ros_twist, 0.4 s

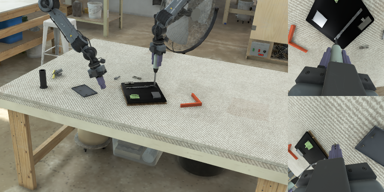R 232 -276 828, 36 18 -91, -75 -53 -40, 2. L 348 37 946, 0 0 -100, -100 0 0, 35. Base. Camera 1672 -1291 1663, -65 61 -45, 66 75 6

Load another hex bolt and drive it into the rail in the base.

right_twist: {linear: {x: 0.098, y: 0.045, z: 0.015}, angular: {x: -0.17, y: -0.40, z: 0.51}}
right_gripper: {position: 0.000}
left_twist: {linear: {x: 0.000, y: 0.000, z: 0.000}, angular: {x: 0.00, y: 0.00, z: 0.00}}
left_gripper: {position: 0.000}
cmd_vel: {linear: {x: 0.000, y: 0.000}, angular: {z: 0.000}}
